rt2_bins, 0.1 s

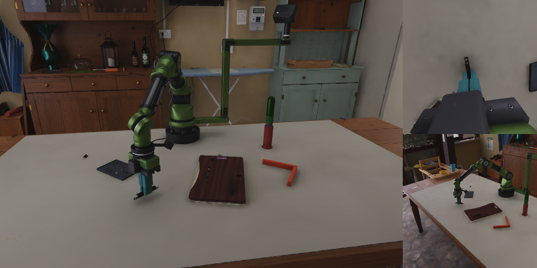R 502 -158 34, 0 -1 -100, -78 -63 0, 6. Camera 1257 -93 507, -92 14 -36, 15 99 0

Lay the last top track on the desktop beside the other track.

0 128 132 131 128 128 115 244
